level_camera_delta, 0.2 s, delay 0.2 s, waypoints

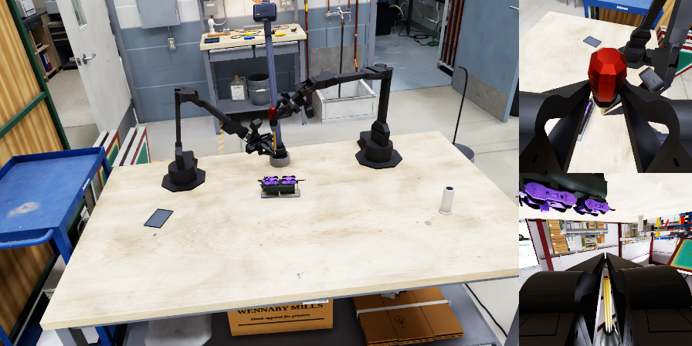R -13 850 1547, 66 19 -72, 74 0 68, 2. L 2 673 1535, -81 57 -15, -21 -3 98, 30. Camera 1003, -5 52 85, 100 9 0

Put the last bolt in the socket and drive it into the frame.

R500500500500500500498 L500502500500500500490
